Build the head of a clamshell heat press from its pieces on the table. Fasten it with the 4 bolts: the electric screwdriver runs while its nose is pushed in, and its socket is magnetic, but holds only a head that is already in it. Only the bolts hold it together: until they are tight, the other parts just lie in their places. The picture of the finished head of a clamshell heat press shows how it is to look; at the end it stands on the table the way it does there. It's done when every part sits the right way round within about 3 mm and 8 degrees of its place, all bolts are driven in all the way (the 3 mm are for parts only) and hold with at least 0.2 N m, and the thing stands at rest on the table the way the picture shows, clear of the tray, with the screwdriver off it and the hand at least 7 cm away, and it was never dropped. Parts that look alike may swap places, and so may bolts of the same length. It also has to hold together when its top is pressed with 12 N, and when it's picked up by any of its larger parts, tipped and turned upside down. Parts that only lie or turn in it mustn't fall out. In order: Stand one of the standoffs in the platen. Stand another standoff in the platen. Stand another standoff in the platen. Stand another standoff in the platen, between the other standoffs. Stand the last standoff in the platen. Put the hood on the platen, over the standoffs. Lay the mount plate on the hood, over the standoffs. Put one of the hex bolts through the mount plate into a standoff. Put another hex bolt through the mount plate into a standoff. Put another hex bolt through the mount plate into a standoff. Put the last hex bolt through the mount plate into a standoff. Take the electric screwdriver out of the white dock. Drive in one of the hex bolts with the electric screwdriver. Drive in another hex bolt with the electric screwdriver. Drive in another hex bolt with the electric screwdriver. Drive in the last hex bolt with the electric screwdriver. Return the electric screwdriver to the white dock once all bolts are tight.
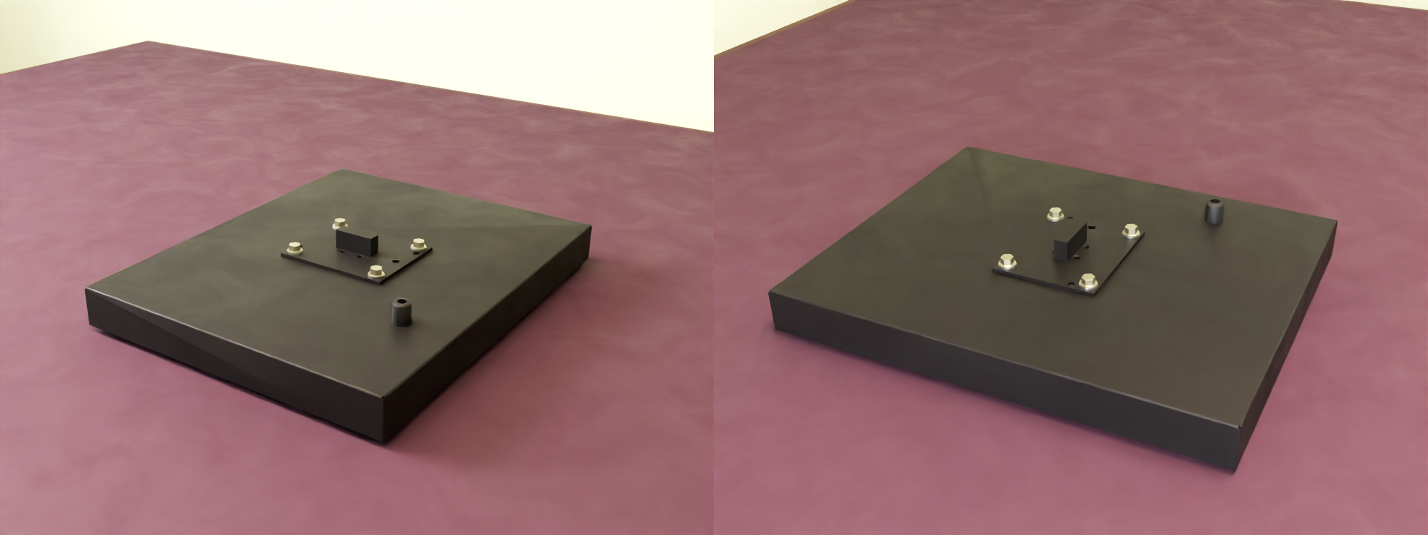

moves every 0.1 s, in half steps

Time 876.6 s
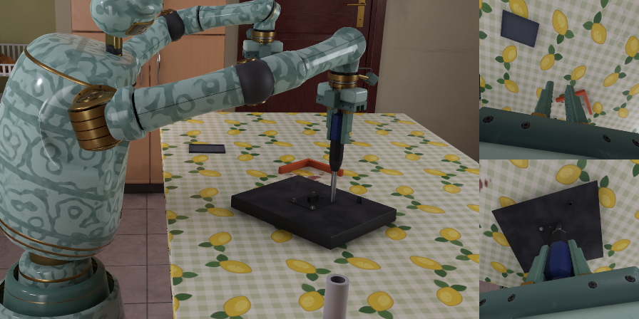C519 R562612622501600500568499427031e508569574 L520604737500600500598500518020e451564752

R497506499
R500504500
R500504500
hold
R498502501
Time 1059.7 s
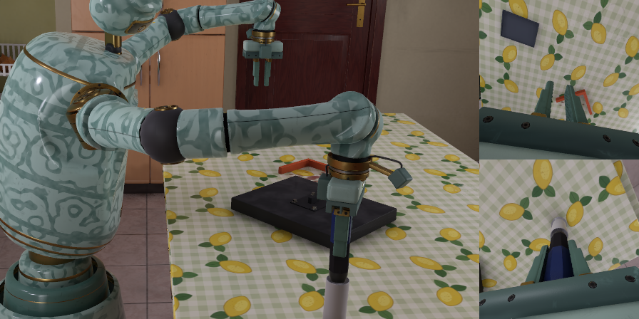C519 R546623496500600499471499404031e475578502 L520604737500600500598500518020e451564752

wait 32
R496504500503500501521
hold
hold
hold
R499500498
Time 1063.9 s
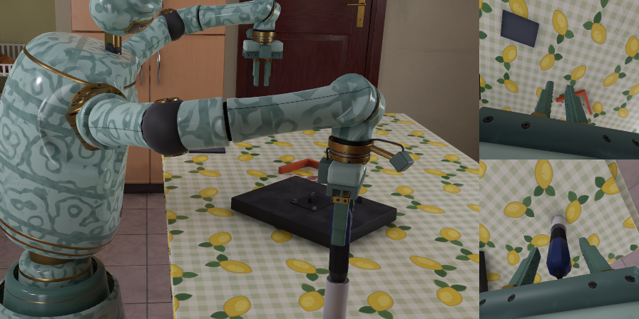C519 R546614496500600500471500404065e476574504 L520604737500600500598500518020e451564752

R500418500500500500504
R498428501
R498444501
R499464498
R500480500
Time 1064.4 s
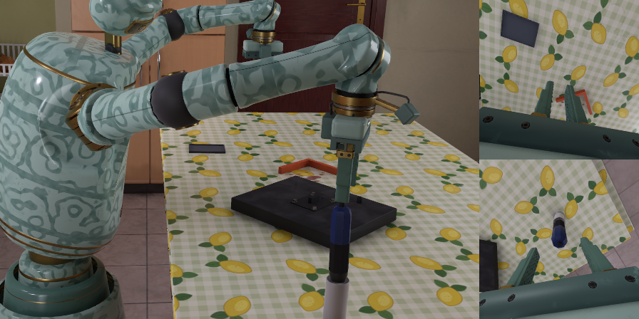C519 R546597496500600500471500404069e479565509 L520604737500600500598500518020e451564752

R500492500
hold
hold
hold
hold
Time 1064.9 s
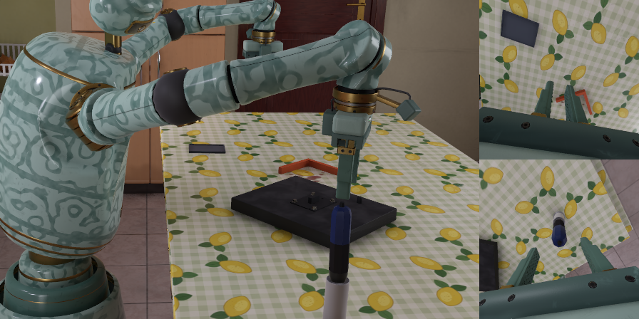C519 R546596496500600500471500404069e479564510 L520604737500600500598500518020e451564752

hold
hold
hold
hold
hold
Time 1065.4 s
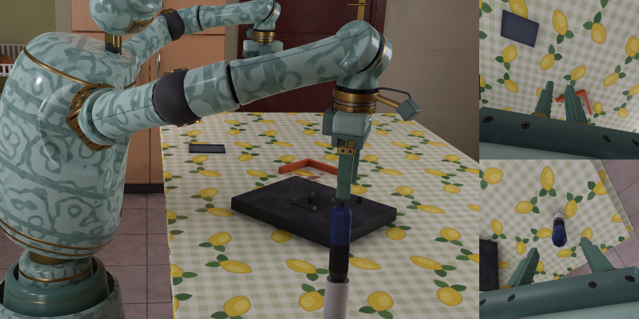C519 R546596496500600500471500404069e479564510 L520604737500600500598500518020e451564752

done
